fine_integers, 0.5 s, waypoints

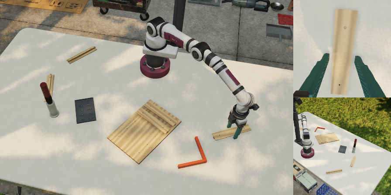R 345 452 17, 0 0 -100, 86 51 0, 54. Camera 1216 227 1241, -62 -14 -77, -23 97 1
34524,45206,1706,-15486,-27328,31,5412

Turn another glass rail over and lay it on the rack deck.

34590,45243,1713,-15482,-27333,5,0
